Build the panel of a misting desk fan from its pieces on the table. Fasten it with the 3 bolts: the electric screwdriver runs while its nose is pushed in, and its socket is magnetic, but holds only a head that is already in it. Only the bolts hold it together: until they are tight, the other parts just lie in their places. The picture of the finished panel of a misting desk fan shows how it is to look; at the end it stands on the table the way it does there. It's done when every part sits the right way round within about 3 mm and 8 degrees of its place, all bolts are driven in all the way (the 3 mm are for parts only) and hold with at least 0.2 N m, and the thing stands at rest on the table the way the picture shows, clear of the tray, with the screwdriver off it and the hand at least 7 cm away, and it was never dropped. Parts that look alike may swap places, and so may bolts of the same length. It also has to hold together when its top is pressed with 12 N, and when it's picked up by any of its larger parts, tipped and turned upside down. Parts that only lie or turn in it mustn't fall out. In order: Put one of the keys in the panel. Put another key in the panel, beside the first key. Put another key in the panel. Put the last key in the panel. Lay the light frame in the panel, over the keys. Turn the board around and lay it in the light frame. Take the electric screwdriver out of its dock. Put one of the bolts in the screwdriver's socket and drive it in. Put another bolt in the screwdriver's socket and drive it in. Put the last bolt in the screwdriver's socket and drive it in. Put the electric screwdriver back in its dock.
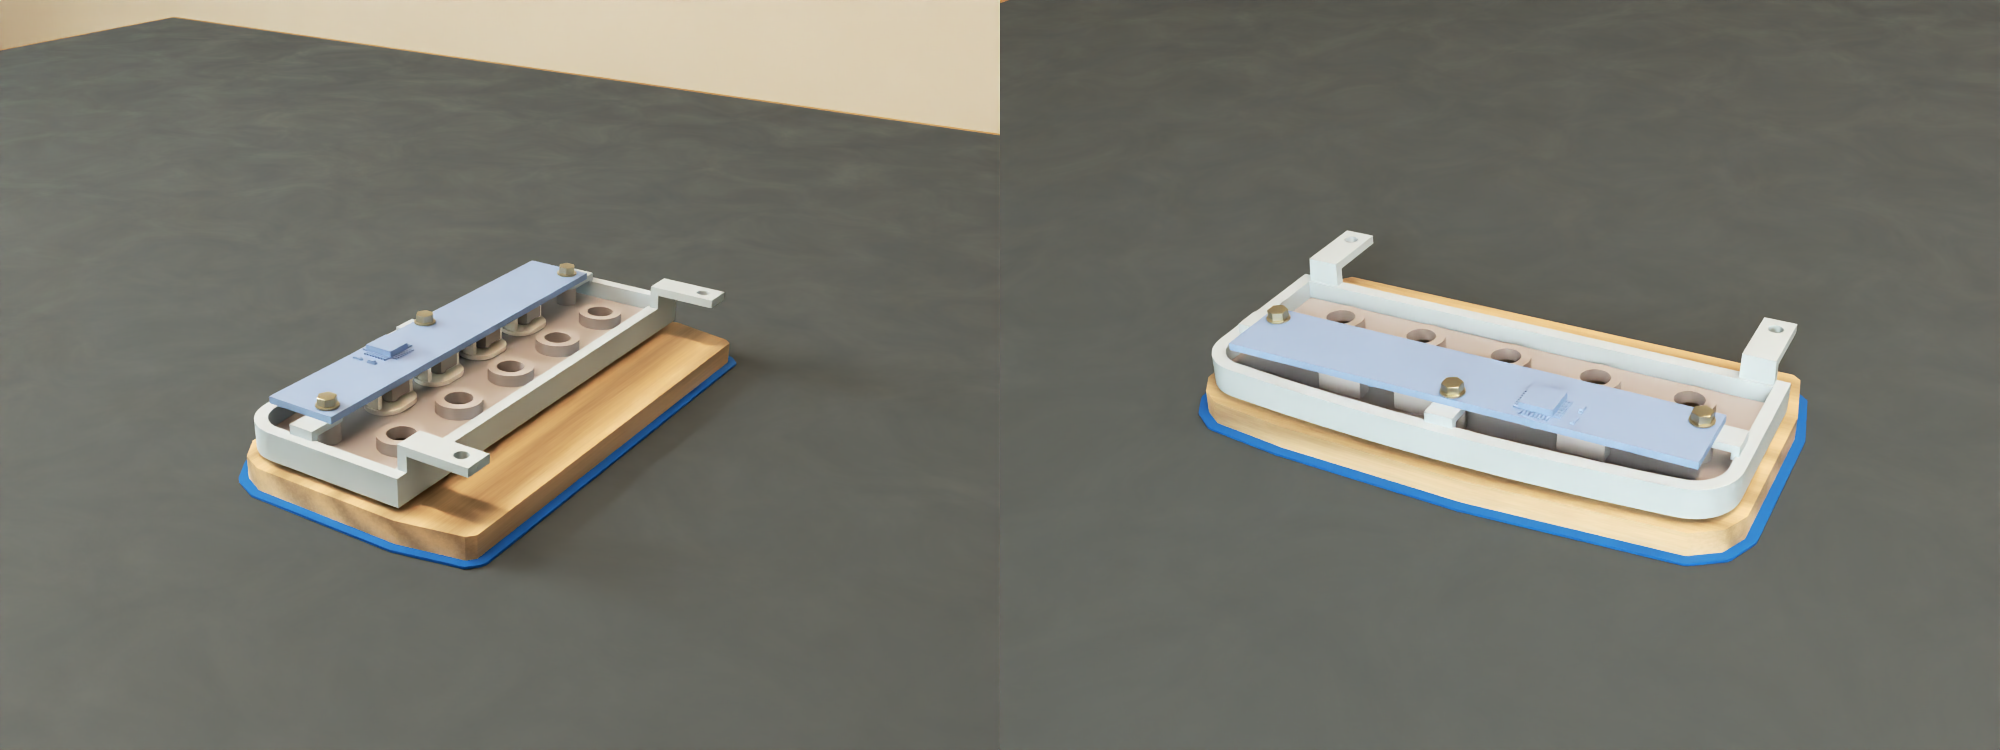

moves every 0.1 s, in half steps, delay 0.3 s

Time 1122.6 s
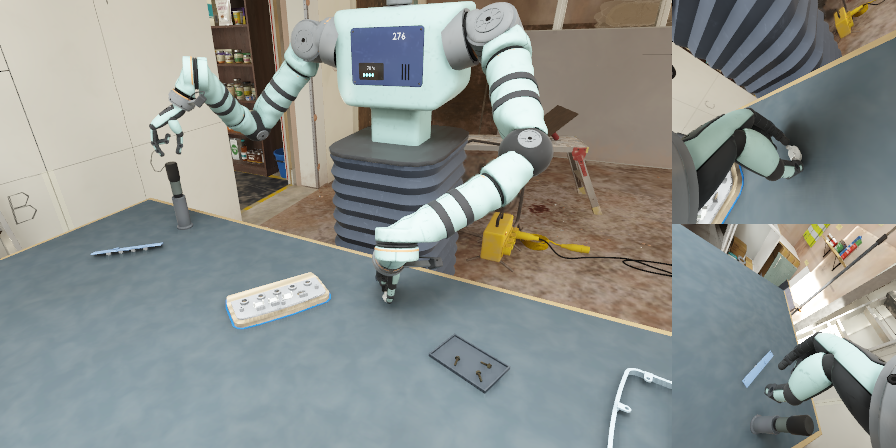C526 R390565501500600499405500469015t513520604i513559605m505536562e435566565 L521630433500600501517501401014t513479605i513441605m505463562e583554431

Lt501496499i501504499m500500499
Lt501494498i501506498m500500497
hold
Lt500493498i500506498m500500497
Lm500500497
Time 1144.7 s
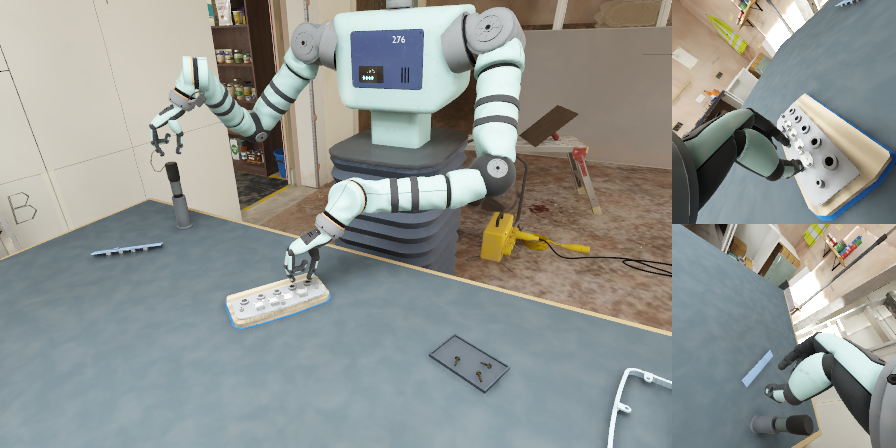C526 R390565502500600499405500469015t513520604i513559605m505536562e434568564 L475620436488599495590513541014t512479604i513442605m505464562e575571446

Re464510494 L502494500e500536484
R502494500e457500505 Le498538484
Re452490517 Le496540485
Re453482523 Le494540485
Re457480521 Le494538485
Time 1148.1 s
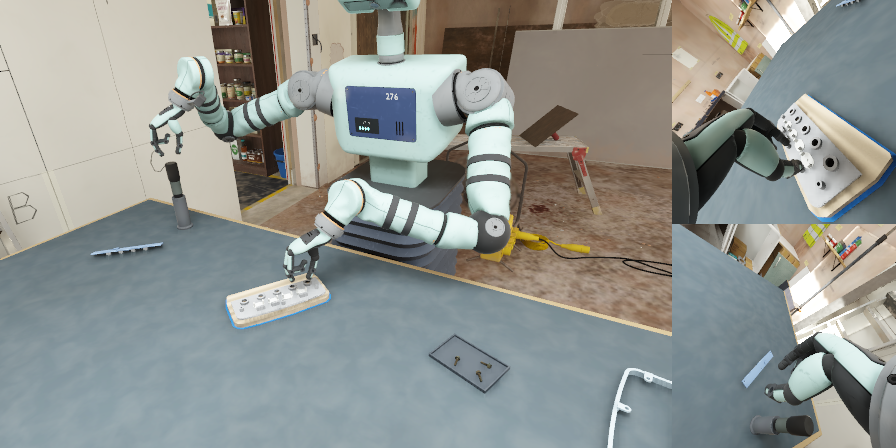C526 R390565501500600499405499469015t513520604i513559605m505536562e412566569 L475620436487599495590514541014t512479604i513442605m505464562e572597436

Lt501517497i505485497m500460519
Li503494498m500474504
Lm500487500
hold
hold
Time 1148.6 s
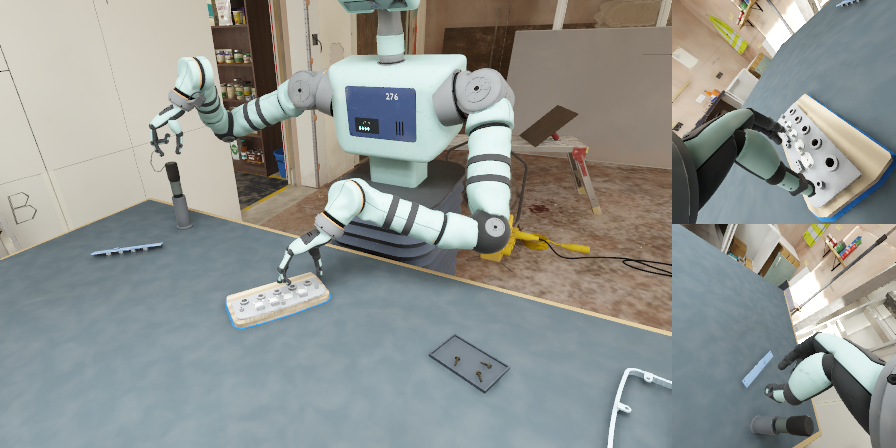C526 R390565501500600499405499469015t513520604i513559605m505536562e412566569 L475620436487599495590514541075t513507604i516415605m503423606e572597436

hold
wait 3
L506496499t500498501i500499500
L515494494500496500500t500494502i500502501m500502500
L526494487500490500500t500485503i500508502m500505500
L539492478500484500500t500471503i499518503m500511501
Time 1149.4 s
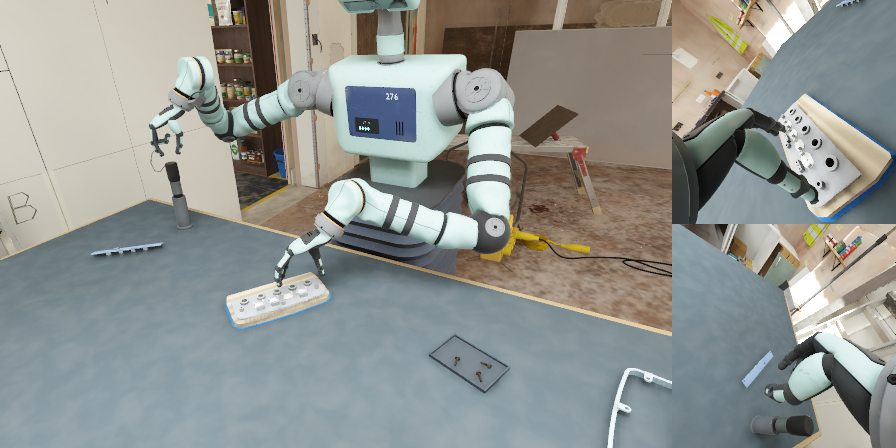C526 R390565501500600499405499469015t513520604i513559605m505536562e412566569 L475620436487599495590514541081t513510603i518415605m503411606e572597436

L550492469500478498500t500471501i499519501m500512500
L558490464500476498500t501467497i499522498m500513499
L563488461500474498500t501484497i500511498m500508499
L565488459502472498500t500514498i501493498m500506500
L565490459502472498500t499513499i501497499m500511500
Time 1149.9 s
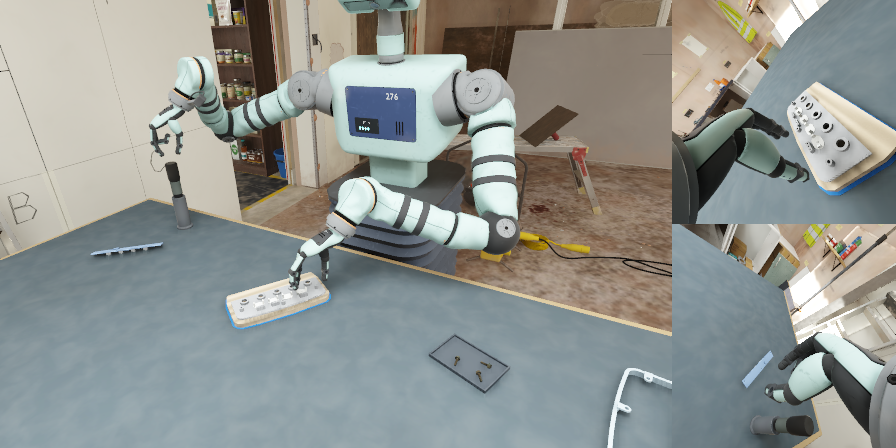C526 R390565501500600499405499469015t513520604i513559605m505536562e412566569 L483618430489599494585513552048t513485607i517430608m503420606e578598437

L567490461500474498500t499515500i501494499m500505500e542498503
L567490461500474498500t499500500i500504500m500508500
L567490459500472498500i500503500
L567490457500472498500t500494500i500505500m500505500
L567490457500472498500t500494500i500506500m500505500
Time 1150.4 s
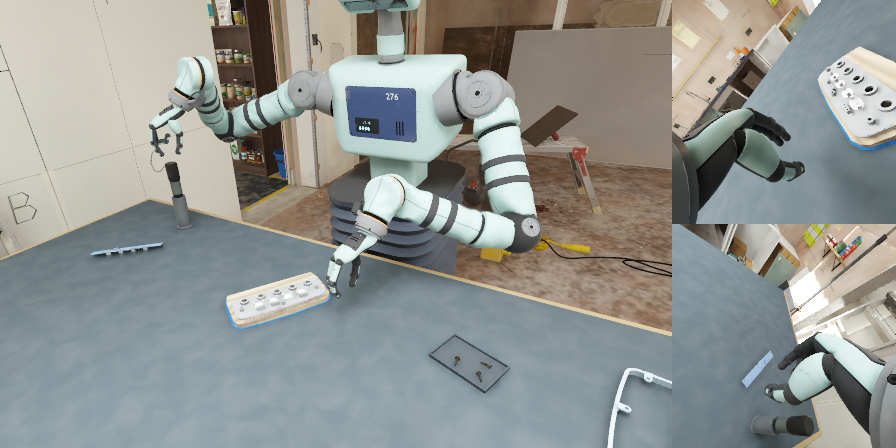C526 R390565501500600499405499469015t513520604i513559605m505536562e412566569 L500616419491599493569511571036t513483604i518436605m503435605e591599439

L569490455502472498500t500495500i500506500m500505500e536490504
L573492454502470498500t500495500i500506500m500505500
L578494452500468498500t500496500i500505500m500505500
L580496450500466498500t501492498i500506498m500503499
L580498448502464498500t502482494i500512496m500506498
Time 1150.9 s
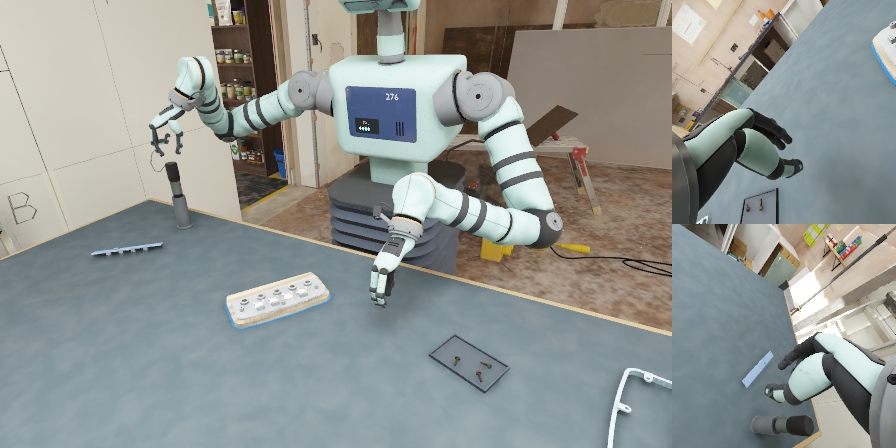C526 R390565501500600499405499469015t513520604i513559605m505536562e412566569 L519613407494600492548510587023t513478605i518443606m503442605e602597441

L580500448502464498500t499500500i500499500m500501500e532488505
L584500447500466498500t499505502
L586498447502466500500t499509503i500494502
L586498447502464500500
L586498447500464498500
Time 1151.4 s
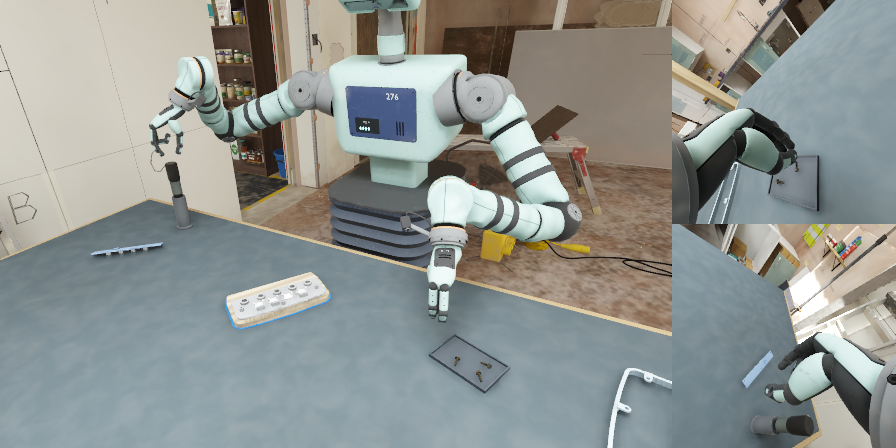C526 R390565501500600499405499469015t513520604i513559605m505536562e412566569 L540613392498600493518507598002t514465602i518453603m503449604e612595443

L586500447500464498500
L584502449502464500500e515486496
L582504449502466500500
L582506449500466498500
L580508448500466498500
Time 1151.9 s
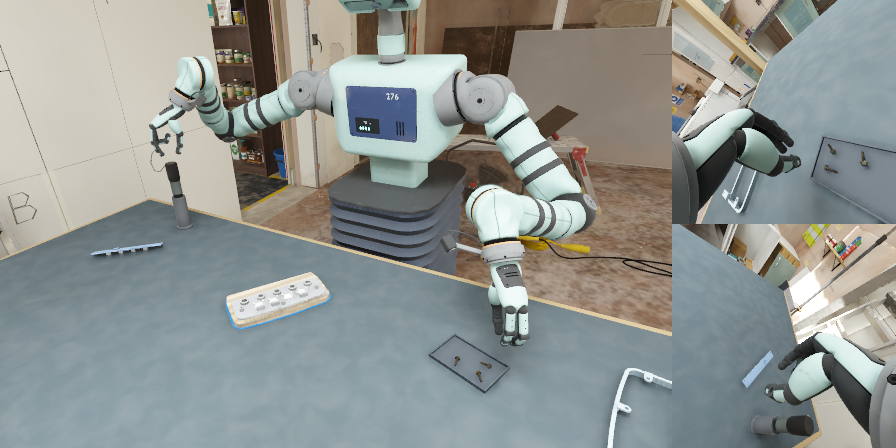C526 R390565501500600499405499469015t513520604i513559605m505536562e412567569 L564613377500600494484506599014t513474605i518447605m503447605e618592445

L580508450502466500500
L580510450502464500500
L582510451500464500500e495482475
L580510450500466500500
L578512450500468500500
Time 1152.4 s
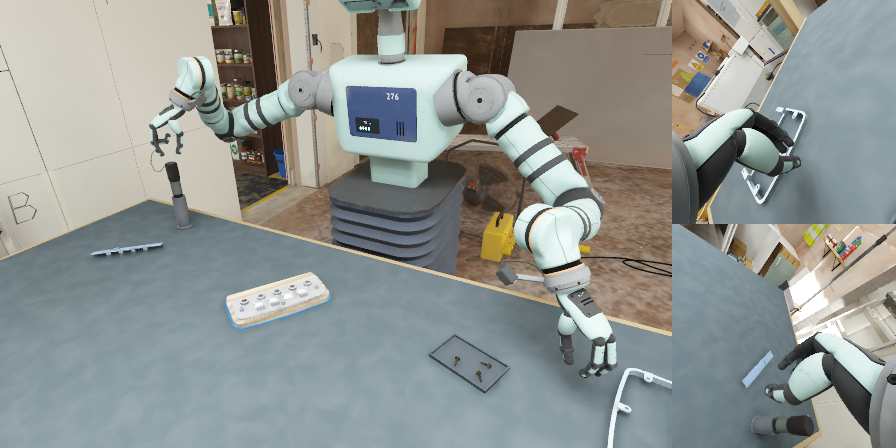C526 R390565501500600499405499469015t513520604i513559605m505536562e412567569 L587616363501600497453503588014t513474605i518447605m503447605e620589442

L569514455500470500500
L554518466498476500500
L537518478498484500500
L519516488
L509510495498498498500
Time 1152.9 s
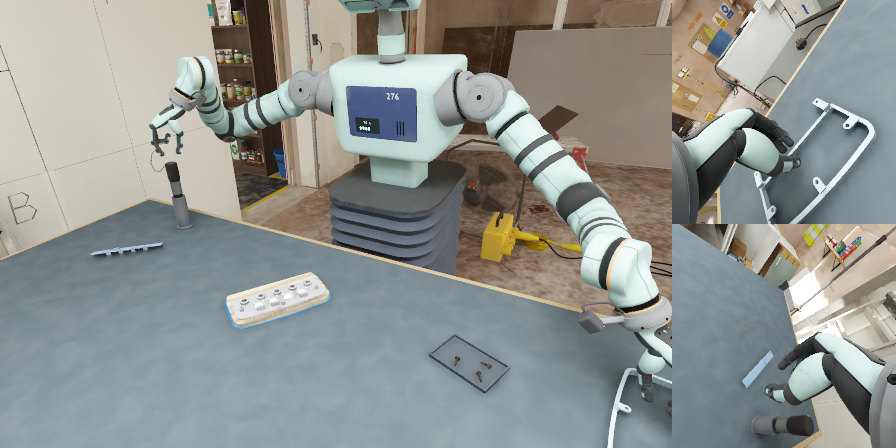C526 R391565501500600499405499469015t513520604i513559605m505536562e412567569 L608620349500600499427501569014t513474605i518447605m503447605e617583435

hold
L498498502500500500500
L498498502
hold
hold
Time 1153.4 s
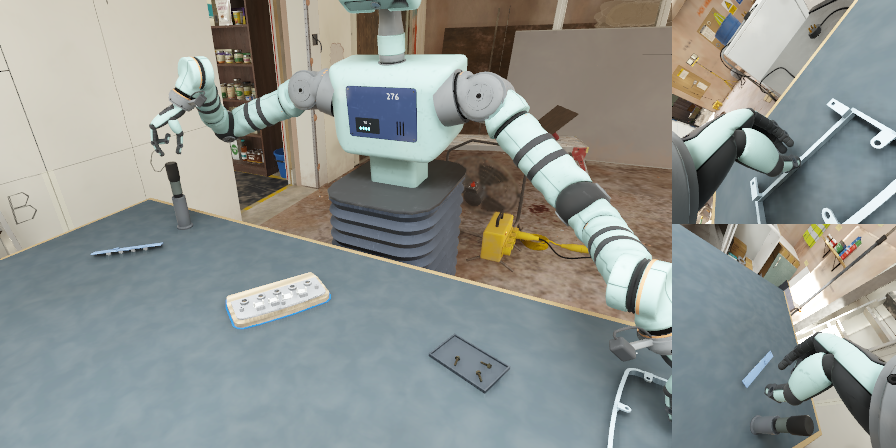C526 R391565501500600499405499469015t513520604i513559605m505536562e412566569 L613624345501600498422501563014t513474605i518447605m503447605e615582432

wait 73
Lt500501500i500499501
Lt500508501i500490502m500505497
Lt500520502i498478502m501515482
Lt500530500i496470499m502517467
Lt500529497i495474496m502510465
Lm501502476
Lm500499489
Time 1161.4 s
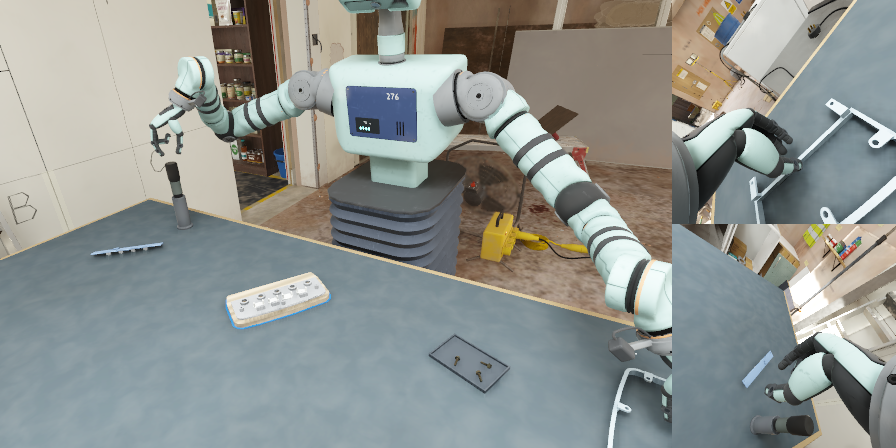C526 R391565501500600499405499469015t513520604i513559605m505536562e412566569 L613624345500600499422501563023t513481606i517437608m503454600e615582432

hold
Li500496499m500500498
hold
hold
hold
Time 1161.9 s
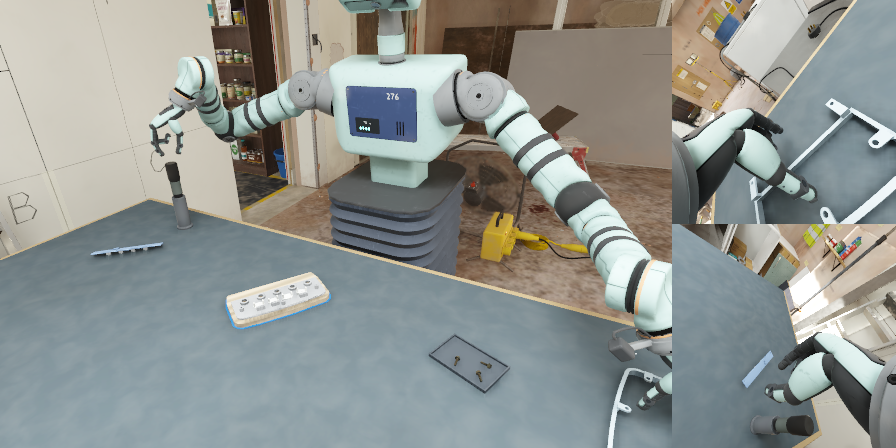C526 R391565501500600499405499469015t513520604i513559605m505536562e412566569 L613624345500600499422501563058t513510603i513415605m505464563e615582432

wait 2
L498496504500502500500t500499500i500501500
L489494511500506500500
L476492519498510500500t500495501i500504501
L461488530498518498500t500492502i500503501
L446484538500524498500t500482502i500511502m500500498e517512524
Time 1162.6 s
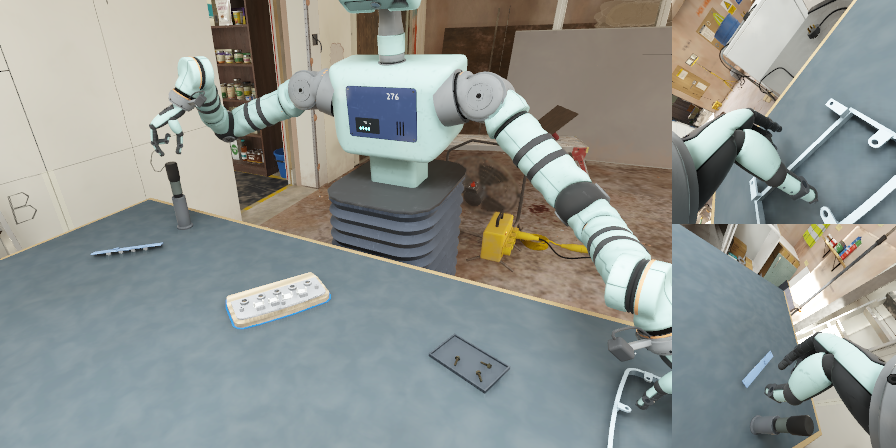C526 R391565501500600499405499469015t513520604i513559605m505536562e412566569 L613624345500600499423501564060t512510603i513412604m505464562e615582432

L435482545500528498500t501470501i501523502m500500497
L428482550500532498500t501472499i501524501
L424480550500532498500t502467493i502532495m500500497
L424478550498532498500t500500499i499498498m500500503
L424478552498534498500i499494498m500500502
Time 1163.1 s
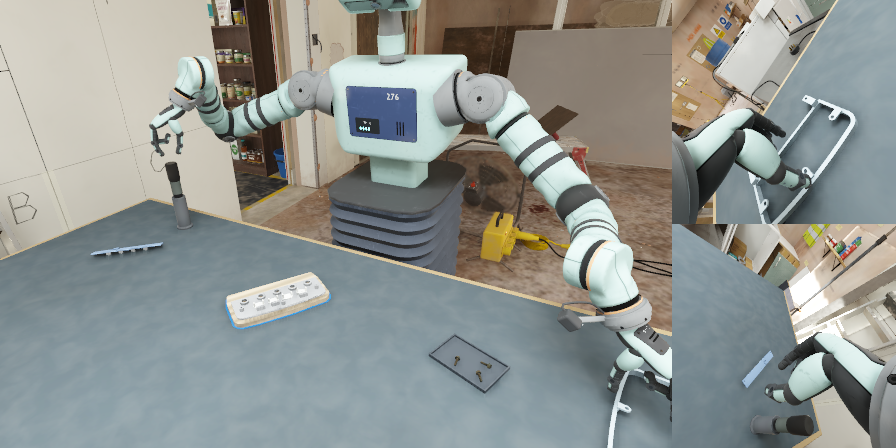C526 R391565501500600499405499469015t513520604i513559605m505536562e412566569 L600621354502600497436504577034t513492606i513428608m505464561e619586439

L426478552500534498500t499510502i499492500e501506508
L424480550500532498500t499507501i499497500m500500501
L424484548498532500500t500501500i500501500
L422486550498534500500
L422490554498534498500t500499500e490506497
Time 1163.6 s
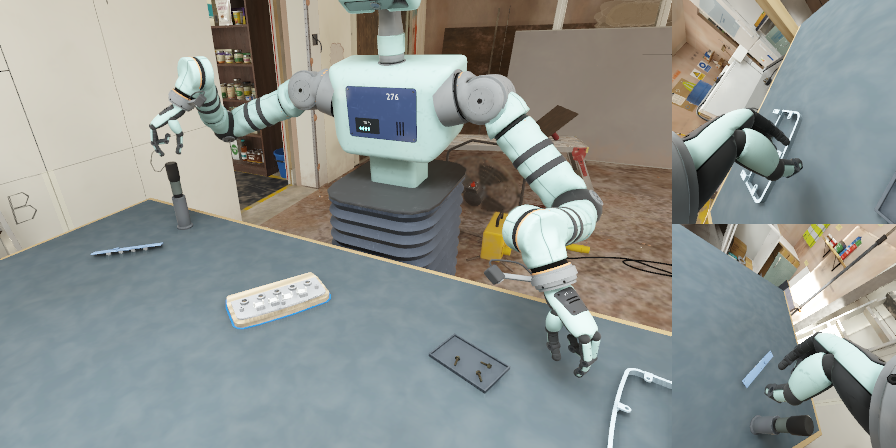C526 R390565501500600499405499469015t513520604i513559605m505536562e412566569 L580616368504600494463507593014t513479604i513441605m505464561e620590444

L420492554498536498500
L420494554498536500500
L417498555498536500500
L417498557498536500500
L417496557498536502500e473508491
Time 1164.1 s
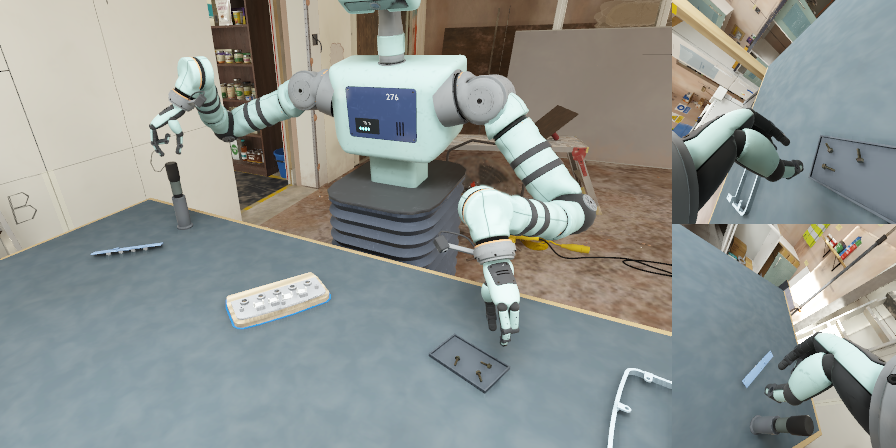C526 R390565501500600499405499469015t513520604i513559605m505536562e412566569 L558613381504599491495510599015t513480604i513441606m505464562e617592444

L419496558498536502500
L419496556498536500500
L420500554498536500500
L420502554498536502500e466502484
L422504554496536502500
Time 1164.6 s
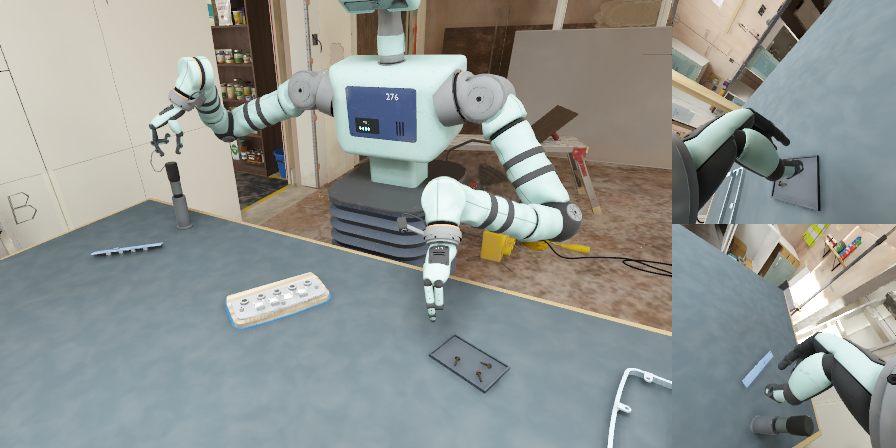C526 R390565501500600499405499469015t513520604i513559605m505536562e412566569 L535613397501599487528512595015t513480605i513441606m505464562e610596443

L421504556496536502500
L421504556498536502500
L421504556498536504500e456500483
L421504556498536504500
L422502554498536502500
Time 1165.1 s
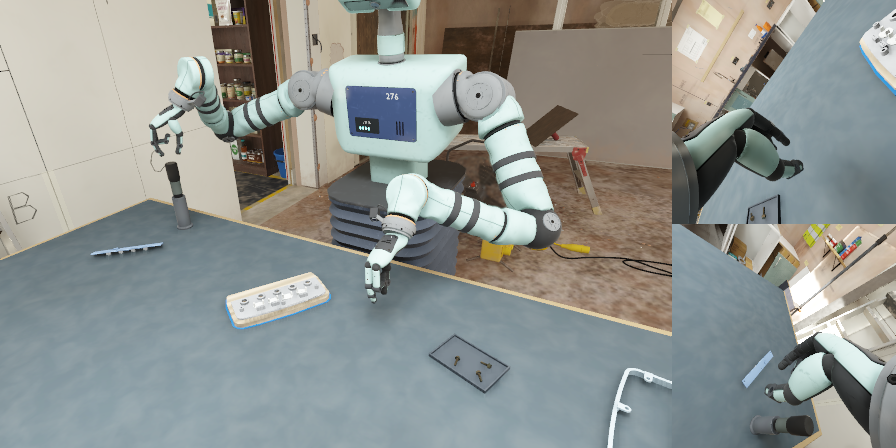C526 R390565501500600499405499469015t513520604i513559605m505536562e412566569 L512614412497599483558515580015t513480605i513441606m505464562e598598440

L420502552498536502500
L422504550498536504500
L433508545500532504500e455488485
L450514533500524502500
L469516523500516502500
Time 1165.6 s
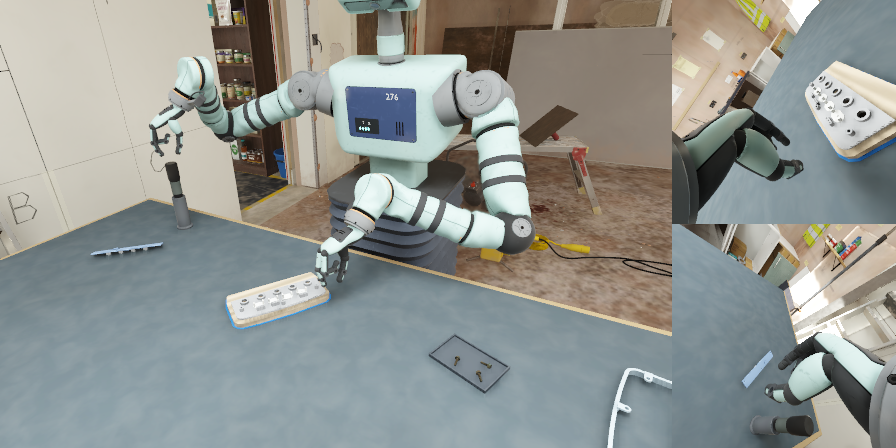C526 R390565501500600499405499469015t513520604i513559605m505536562e412566569 L489616427490598483582518555015t513480605i513441606m505464562e583598437

L487514513500510502500
L495510506
hold
hold
hold
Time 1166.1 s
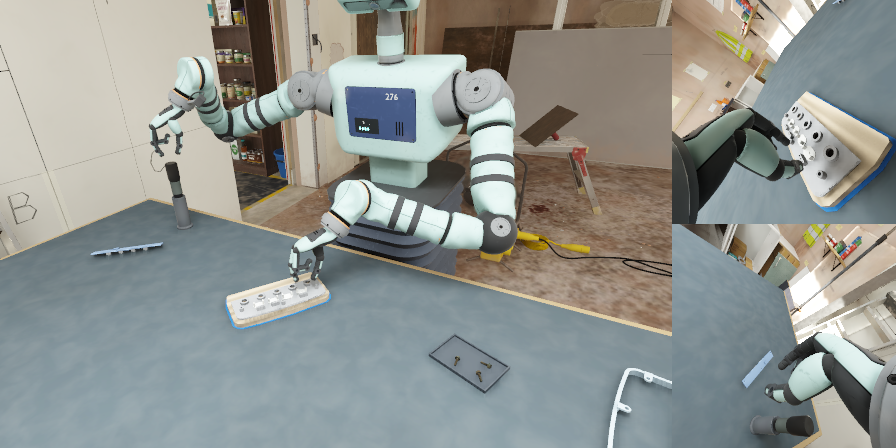C526 R390565501500600499405499469015t513520604i513559605m505536562e412566569 L477620436485598484591520537015t513480605i513441606m505464562e575597435

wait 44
L502496500505500494500
L502496498510498485500
L501496494517496472500
L499494494526496461500e440468479
L496492496529498457500
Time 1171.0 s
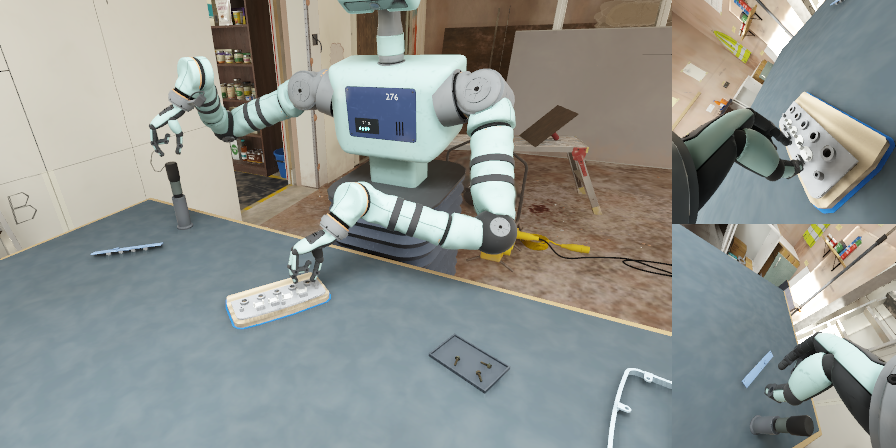C526 R390565501500600499405499469015t513520604i513559605m505536562e412566569 L476621436487598486591518537015t513480605i513441606m505464562e575596435

L498492498527498459500
L500492498522498468500
L500492500514498479500
L502494500
L502496500502500498500
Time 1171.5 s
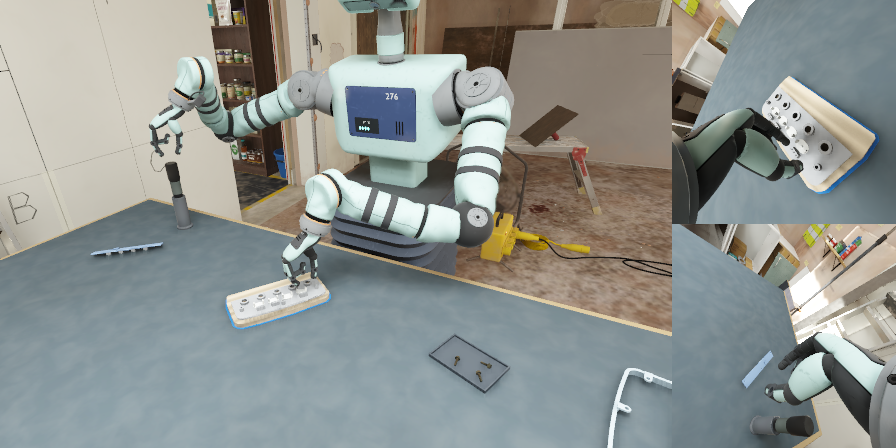C526 R390565501500600499405499469015t513520604i513559605m505536562e412566569 L477620435521597508589477539015t513480605i513441606m505464562e560589431

hold
hold
hold
hold
hold
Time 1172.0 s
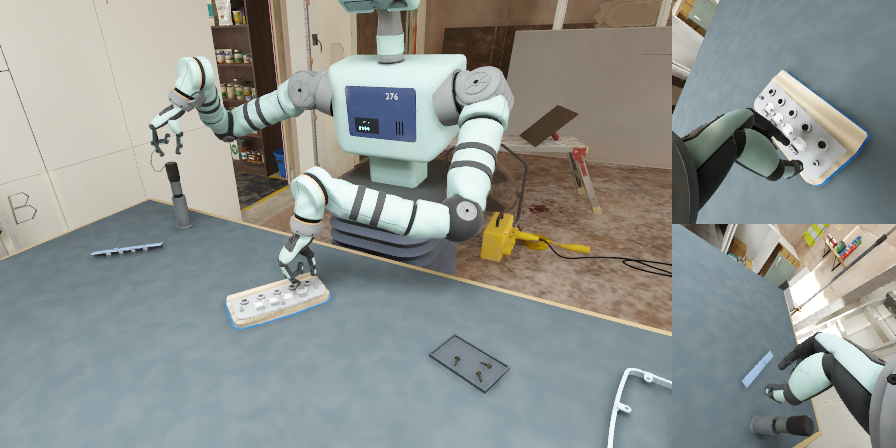C526 R390565501500600499405499469015t513520604i513559605m505536562e412566569 L477620435530594515586466538015t513480605i513441606m505464562e555586430

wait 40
L504498502
L506502505
L505508507
L507512511
L505512509498500500500
L504512504
L504510502
L504508502
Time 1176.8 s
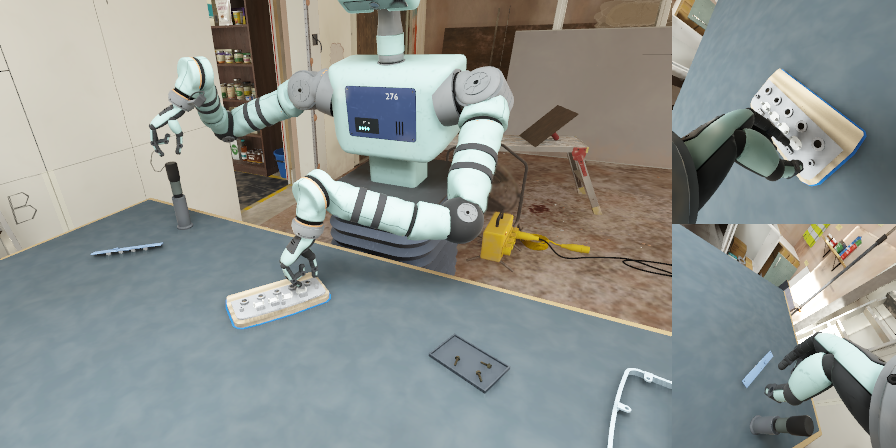C526 R390565501500600499405499469015t513520604i513559605m505536562e412566569 L477622437530594515586466538015t513480605i513441606m505464562e556587431

hold
L504492500
L502482500i499498500
L502474500
L504474502
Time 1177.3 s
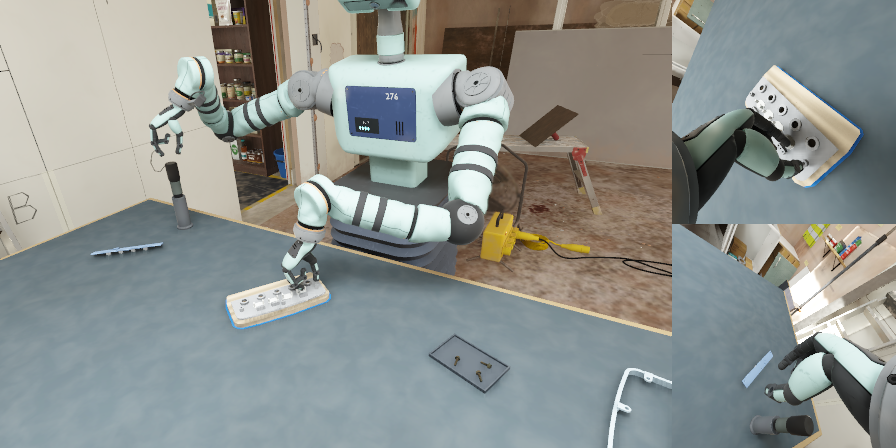C526 R390565501500600499405499469015t513520604i513559605m505536562e412566569 L478625437530594514586467538014t513480605i513443605m505464562e557589432

L502480502
L502488500
L502494500
hold
hold
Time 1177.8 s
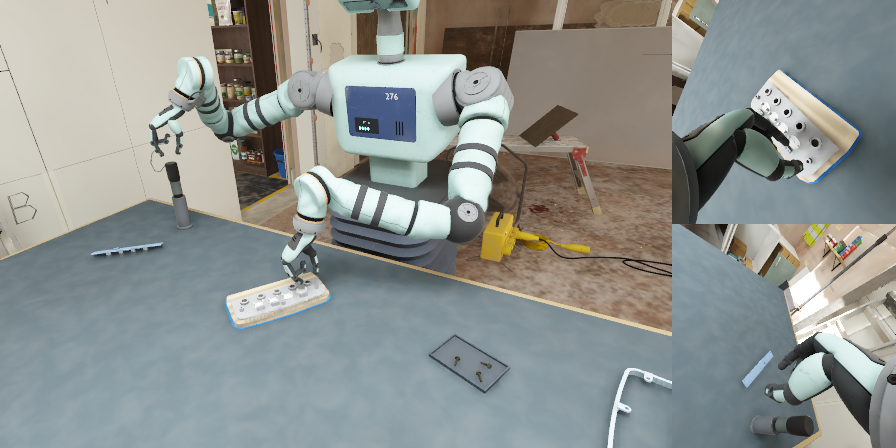C526 R390565501500600499405499469015t513520604i513559605m505536562e412566569 L478620437530594514586467538015t513480605i512442605m505464562e556587430

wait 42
L502500500
L502506500
L502512500502500500500
L502514500502498500500
L502512500
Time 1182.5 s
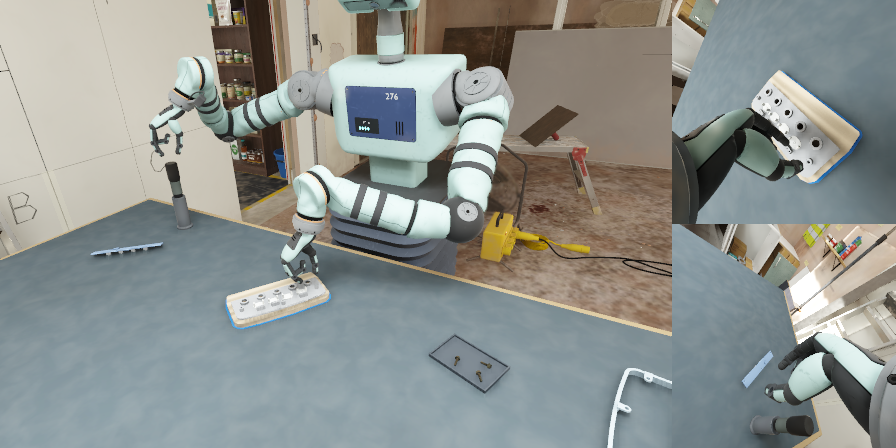C526 R390565501500600499405499469015t513520604i513559605m505536562e412566569 L478620437531594514586466538015t513480605i512442605m505464562e556586430

L500510500
L502508500
L504504500
L504496502
L502488502
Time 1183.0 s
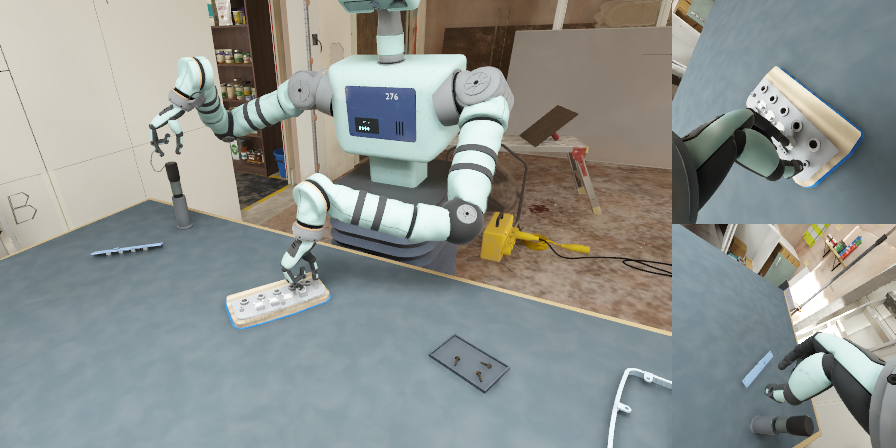C526 R390565501500600499405499469015t513520604i513559605m505536562e412566569 L477624437531594515586466539014t513480605i513442605m505464562e556588432

L502478500
L504474500
L504478502
L502484502
L502490500
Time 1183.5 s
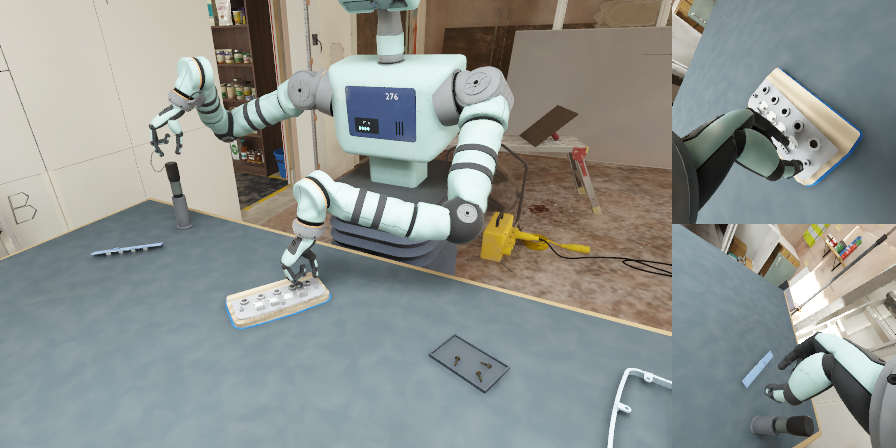C526 R390565501500600499405499469015t513520604i513559605m505536562e412566569 L478622437531594515586466539015t513480605i512442605m505464562e556587431

hold
hold
hold
hold
hold
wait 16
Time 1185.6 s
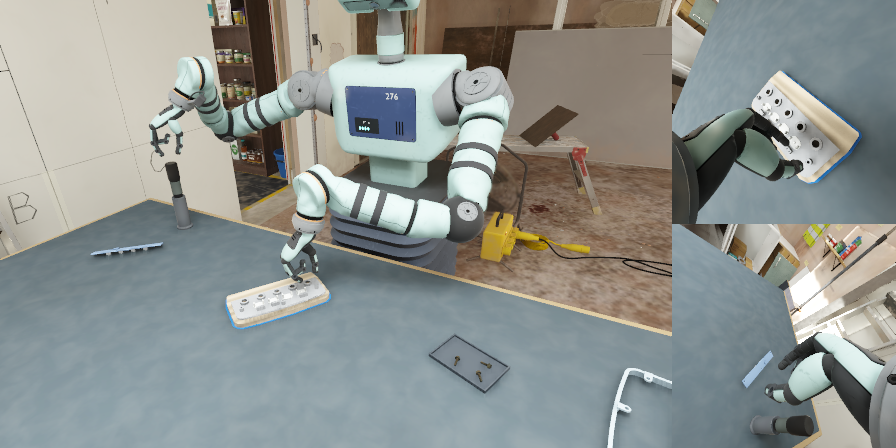C526 R390565501500600499405499469015t513520604i513559605m505536562e412566569 L478619437531594515586466539015t513480605i512442605m505464562e556586430

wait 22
L502492502
L502484502
L502480500
L502482500
L502486500
hold
hold
hold
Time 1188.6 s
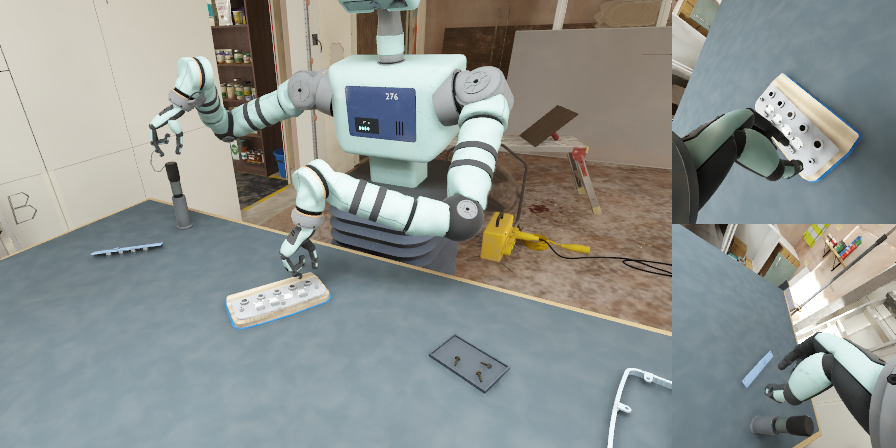C526 R390565501500600499405499469015t513520604i513559605m505536562e412566569 L477616437530594515586466539015t513480605i512442605m505464562e555585429

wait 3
Lt500501500i500498500m500500501
Lt500508501i500490502m499499511
Lt500519501i501482501m498486531
Lt500526499i504476499m498466540
Lt500523498i504480498m499453530
Li504486498m500460514
Lm500476502
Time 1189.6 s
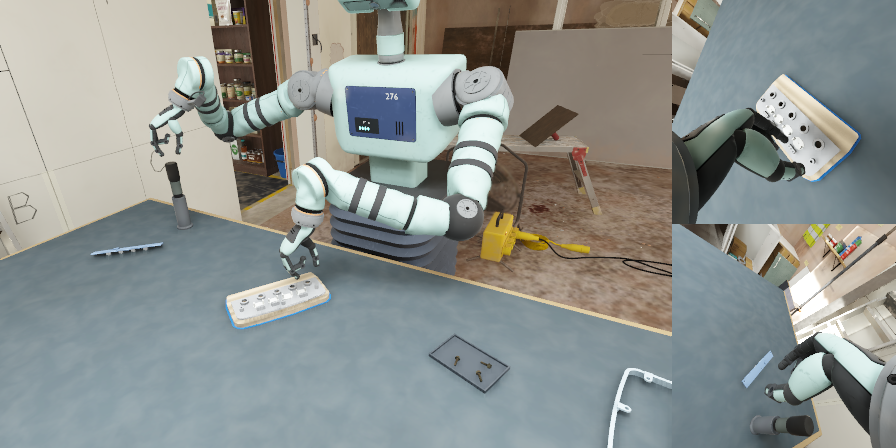C526 R390565501500600499405499469015t513520604i513559605m505536562e412566569 L477616437531594515586466539027t513487606i513432607m505463575e555584429

Lm500489499
hold
Lt500501500
hold
hold
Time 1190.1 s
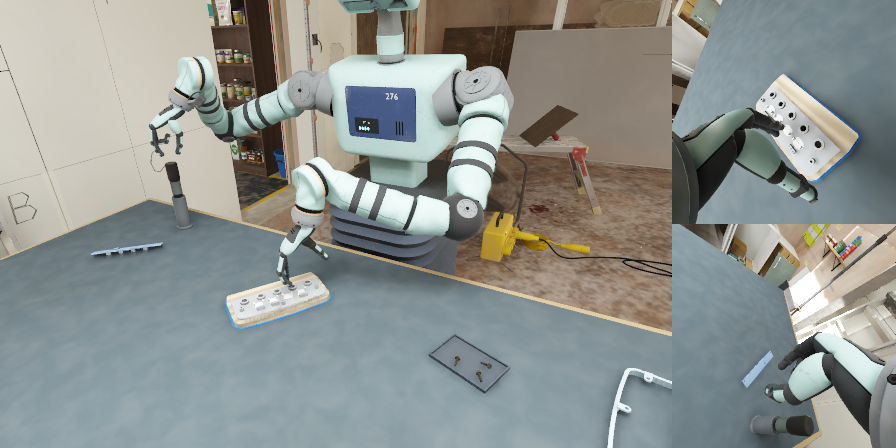C526 R390565501500600499405499469015t513520604i513559605m505536562e412566569 L477616437531594515586466539081t513510603i517412605m503412606e555584429

hold
Lt500498500i500501500m500502500
L508498499500498500500
L515498494500494500500t500497501i500501500
L530496481500488502500t500496501i500501500
L543494471498484504500t500488503i500504501m500505501e541510492
L554492464498478504500t500478503i500510502m500509501
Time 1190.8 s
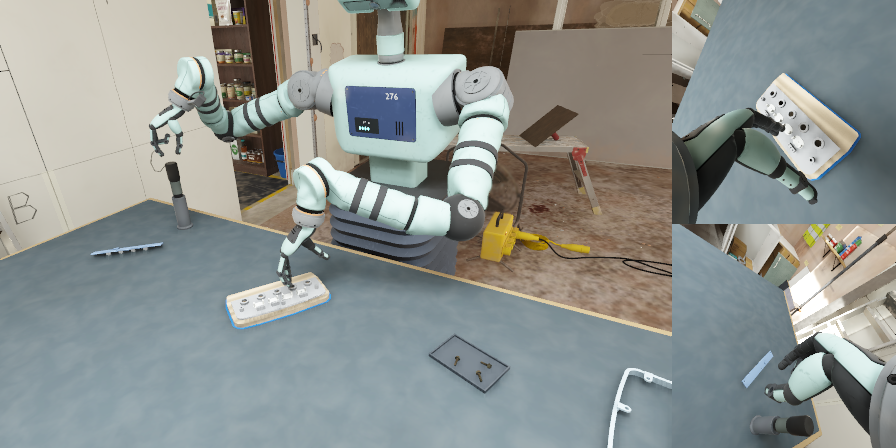C526 R390565501500600499405499469015t513520604i513559605m505536562e412566569 L478616437530594515585466540081t513510603i517416606m503412605e556585429

L561494458498474504500t501467502i500518502m500513501
L565494459498474504500t501472499i500516500m500510500
L567494461498474502500t502475495i500515498m500509499
L565494461498474502500t499515499i501494498m500506500
L563494461496474502500t499504499i501506497m500518500e556500500
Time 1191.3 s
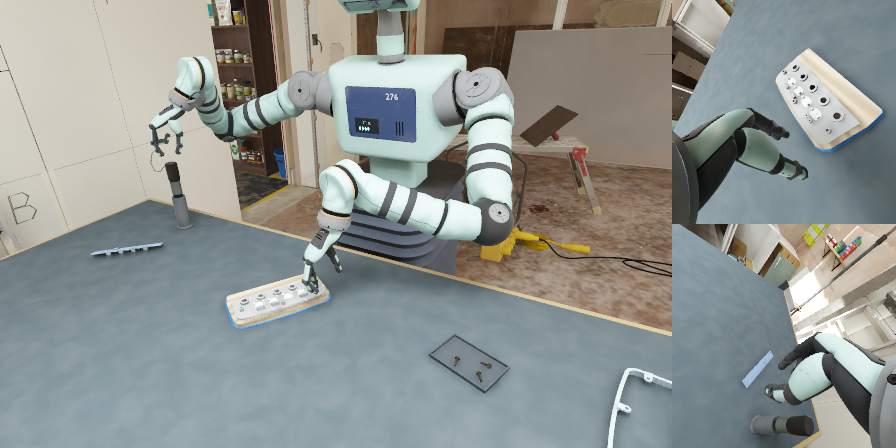C526 R390565501500600499405499469015t513520604i513559605m505536562e412566569 L491615427523595519577470556042t513482607i517432609m503423606e568586426

L565494459496474502500t499510500i501500498m500512500
L565492457496474502500t500497498i500507498m500502499
L567492457496472502500t500498499m500500499
L567494459496472502500t500497500i500503500m500505500
L567496459496472502500t500496500i500504500
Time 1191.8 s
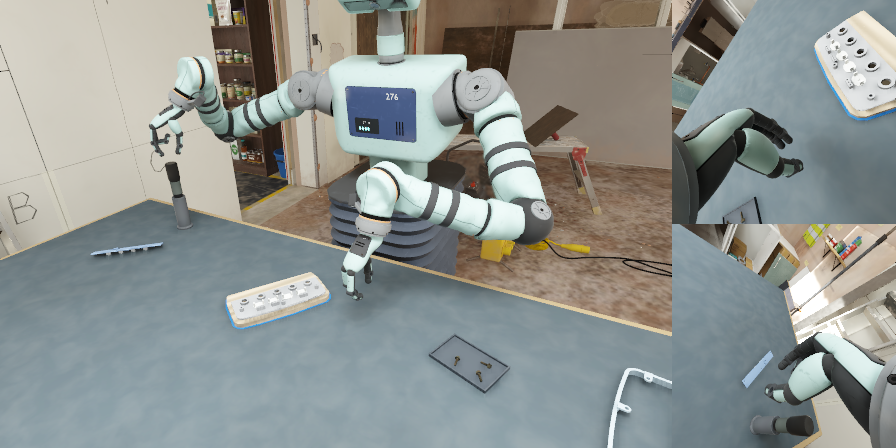C526 R390565501500600499405499469015t513520604i513559605m505536562e412566569 L509614416516597521561474575026t513479605i518442606m503440606e586586425

L571498454496470502500e557492514
L578498450494468501500t500499500i500501500m500503500
L582498449494466501500t500493498i500505499m500503499
L586498447494466501500t501485495i499509497m500505498
L586496447494466501500t501483494i499511496m500505498
